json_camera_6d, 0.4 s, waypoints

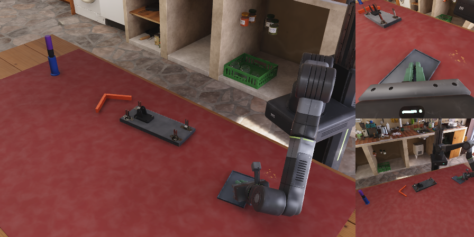R 217 226 1314, -20 -5 98, 97 -13 19, 6. Base. Camera 971, 0 -81 -59
{"arm": {"position": [0.217, 0.226, 1.314], "rotation": [-0.121, -0.990, -0.077, 0.973, -0.134, 0.188], "gripper": 0.006}, "base": [0.000, 0.000, 0.000]}

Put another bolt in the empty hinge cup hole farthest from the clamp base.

{"arm": {"position": [0.221, 0.216, 1.287], "rotation": [-0.121, -0.990, -0.075, 0.973, -0.134, 0.188], "gripper": 0.000}, "base": [0.000, 0.000, 0.000]}
